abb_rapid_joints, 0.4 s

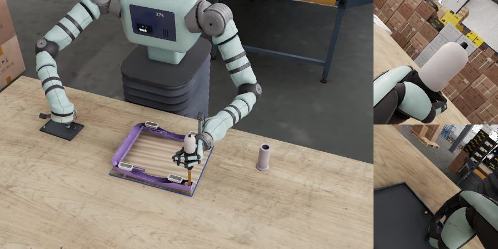R joints 63 39 -73 74 144 -142 -84, 412 -237 8, -5 -19 -98, -98 -19 9, 0, tips 15 32 90, 16 43 92, 5 37 55. L joints 13 35 -6 99 4 -12 130, 591 302 177, 71 -70 1, -70 -71 3, 0, tips 13 -31 102, 17 -36 103, 4 -35 101. Torso joints 240. Base. Camera 1477 688 1132, -71 -28 -64, -37 93 1
T_ROB_R: MoveAbsJ [62.8,38.8,-73.3,73.7,143.8,-141.9,-83.9], vmax, fine, tool0;
T_ROB_R: g_MoveTo 0.0;
T_ROB_R: Set_thumb [14.5,32.1,90.0];
T_ROB_R: Set_index [15.9,43.0,91.6];
T_ROB_R: Set_middle [5.3,37.4,54.7];
T_ROB_L: MoveAbsJ [12.7,35.5,-6.3,98.6,3.7,-12.1,130.1], vmax, fine, tool0;
T_ROB_L: g_MoveTo 0.0;
T_ROB_L: Set_thumb [12.8,-31.0,101.9];
T_ROB_L: Set_index [17.0,-36.3,103.0];
T_ROB_L: Set_middle [3.5,-35.4,100.8];
Set_torso [240.3];
Set_base [0.0,0.0,0.0];

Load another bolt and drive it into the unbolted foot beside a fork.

T_ROB_R: Set_thumb [14.7,34.9,88.7];
T_ROB_R: Set_index [16.0,40.2,90.1];
T_ROB_R: Set_middle [5.2,36.9,54.9];
T_ROB_L: MoveAbsJ [12.7,35.3,-6.2,98.4,3.6,-11.8,130.1], vmax, fine, tool0;
T_ROB_L: Set_thumb [19.1,-48.3,94.9];
T_ROB_L: Set_index [15.1,-15.5,90.1];
T_ROB_L: Set_middle [3.7,-35.2,100.9];
